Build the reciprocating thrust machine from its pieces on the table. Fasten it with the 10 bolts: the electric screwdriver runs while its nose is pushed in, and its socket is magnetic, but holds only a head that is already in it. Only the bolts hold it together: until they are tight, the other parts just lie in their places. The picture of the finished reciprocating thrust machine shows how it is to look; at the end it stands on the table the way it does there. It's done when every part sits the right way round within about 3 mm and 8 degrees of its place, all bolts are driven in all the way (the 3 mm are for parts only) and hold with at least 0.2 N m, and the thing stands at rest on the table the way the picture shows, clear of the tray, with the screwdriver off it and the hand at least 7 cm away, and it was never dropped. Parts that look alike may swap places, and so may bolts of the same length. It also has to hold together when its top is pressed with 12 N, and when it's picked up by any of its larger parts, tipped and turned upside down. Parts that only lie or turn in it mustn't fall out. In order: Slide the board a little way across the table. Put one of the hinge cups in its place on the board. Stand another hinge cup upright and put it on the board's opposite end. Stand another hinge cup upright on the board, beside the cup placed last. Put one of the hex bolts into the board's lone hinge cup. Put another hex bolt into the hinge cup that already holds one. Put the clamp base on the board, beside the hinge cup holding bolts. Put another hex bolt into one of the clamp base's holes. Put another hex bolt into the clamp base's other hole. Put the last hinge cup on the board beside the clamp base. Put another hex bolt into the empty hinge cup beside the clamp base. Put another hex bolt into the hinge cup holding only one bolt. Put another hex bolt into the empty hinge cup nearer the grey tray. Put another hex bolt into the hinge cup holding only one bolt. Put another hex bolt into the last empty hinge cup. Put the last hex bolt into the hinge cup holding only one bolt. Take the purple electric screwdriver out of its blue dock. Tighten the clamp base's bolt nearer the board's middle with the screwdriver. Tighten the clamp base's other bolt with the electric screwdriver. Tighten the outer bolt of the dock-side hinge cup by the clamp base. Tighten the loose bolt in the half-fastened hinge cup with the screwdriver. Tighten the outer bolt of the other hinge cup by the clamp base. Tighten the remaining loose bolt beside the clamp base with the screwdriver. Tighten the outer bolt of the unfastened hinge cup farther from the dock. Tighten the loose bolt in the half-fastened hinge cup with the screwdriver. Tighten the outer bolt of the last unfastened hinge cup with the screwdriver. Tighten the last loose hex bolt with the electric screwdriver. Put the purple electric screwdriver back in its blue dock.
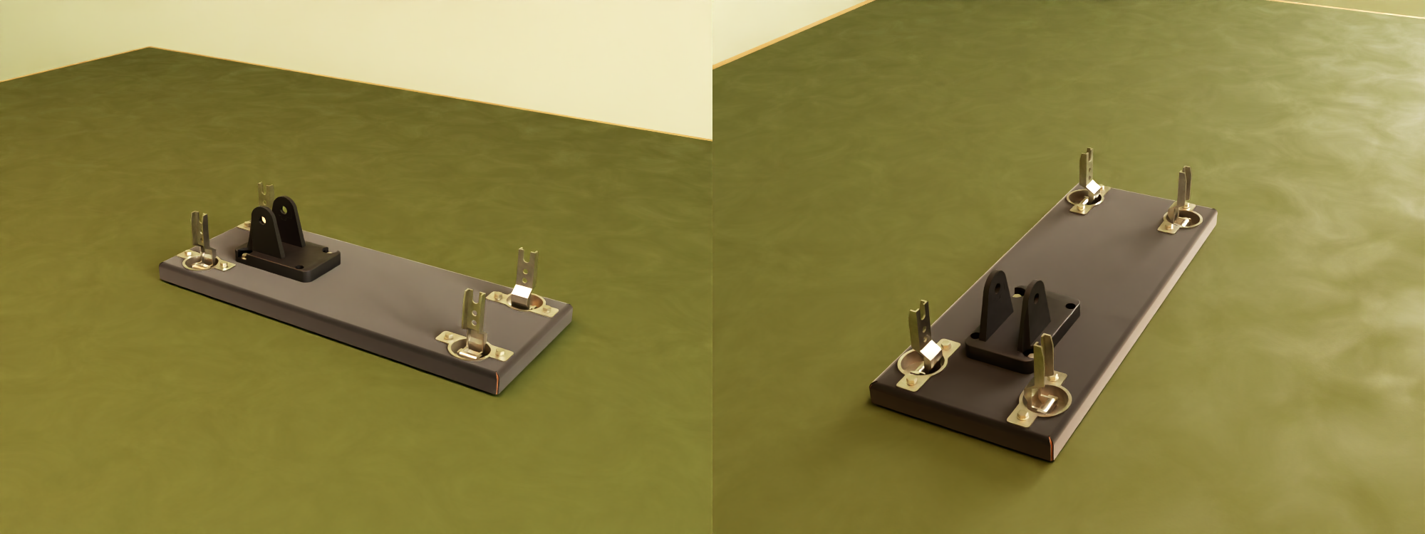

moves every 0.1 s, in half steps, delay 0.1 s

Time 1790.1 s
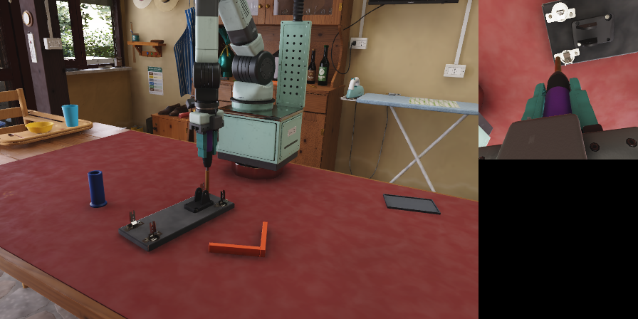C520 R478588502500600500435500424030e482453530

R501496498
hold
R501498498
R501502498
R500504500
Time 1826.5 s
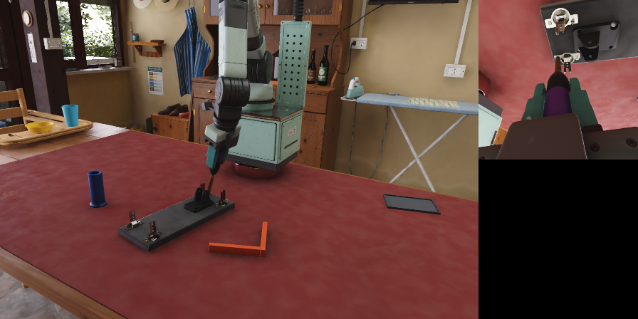C520 R484590492481593531434511426030e497462509

R498478506491500495500
R499486504
R499494502498500499500
hold
hold
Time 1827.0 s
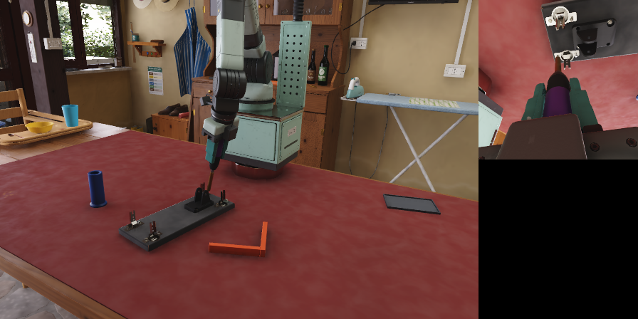C520 R484587493483595527434509425030e496459514

hold
hold
hold
hold
hold
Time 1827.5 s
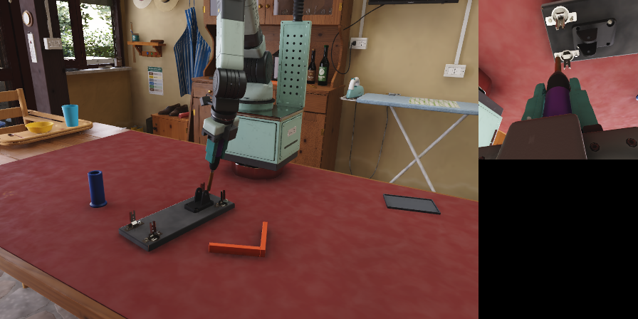C520 R484587493483595527434509425030e496459514

hold
hold
hold
hold
hold
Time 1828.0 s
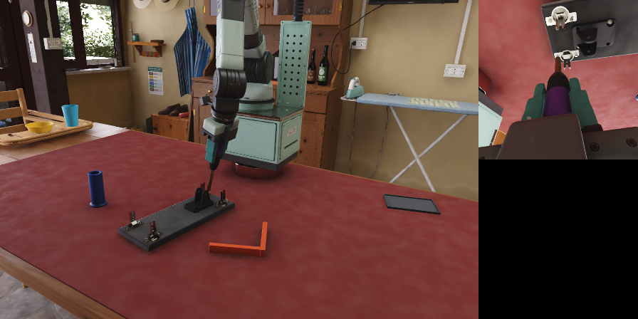C520 R484587493483595527434509425030e496459514

hold
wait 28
R497494503497500497500
R495482509490500492500
R489466517483500487500
R486452525476500484500
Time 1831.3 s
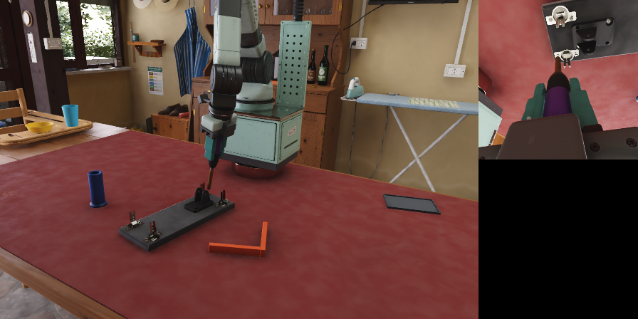C520 R483585494487597522435508425030e495457517

R482446525470500482500
R481452516472500483500
R477464504479500488500
R471478487490500494500
R469498475
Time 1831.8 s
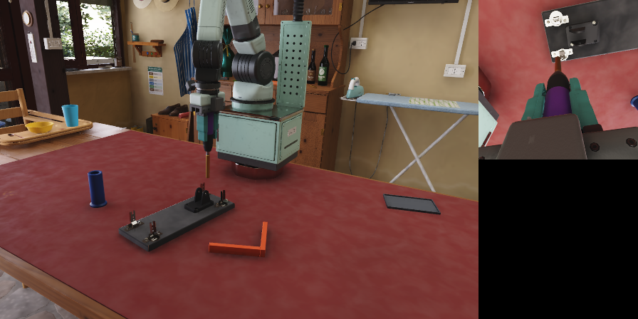C520 R478573498500600500435500424030e489446539

R475520476
R485530484
R492528493
R499520497
R500514500
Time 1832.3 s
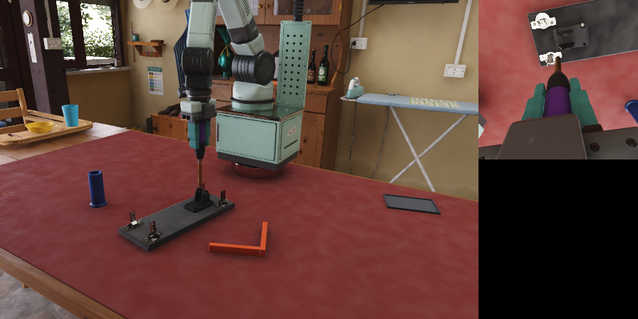C520 R473579493500600500435500424030e484450535

R500510500
R500506500
hold
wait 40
R497500501
R495502502499500497500
